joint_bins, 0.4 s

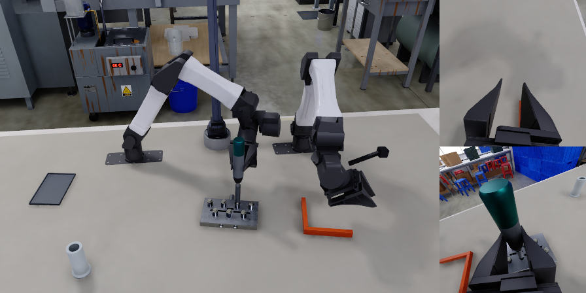R joints 70 31 87 57 158 -96, 365 31 173, 89 -28 -37, -30 -95 0, 30. L joints 8 19 100 53 127 -103, 456 384 107, 19 58 -79, 95 -31 0, 40. Camera 1211 -80 847, -81 6 -58, 8 100 -1

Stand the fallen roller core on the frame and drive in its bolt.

127 128 129 125 126 127 69 128 128 128 128 128 128 136
